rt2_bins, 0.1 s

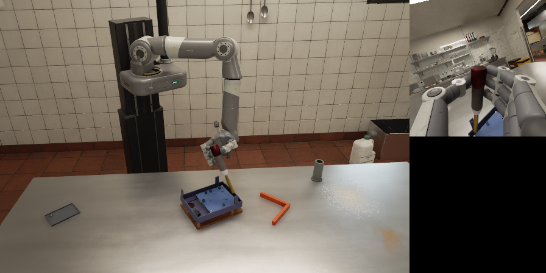R 628 26 224, 68 -68 25, -56 -71 -41, 27, tips 0 -25 175, 30 26 178, 0 26 178, -30 24 177. Base. Camera 1544 -600 883, -75 47 -47, 53 84 -2

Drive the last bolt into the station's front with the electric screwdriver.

0 122 120 127 135 119 115 235 128 128 128 128 128 128 128 128 128 128 128 128 128 128 128
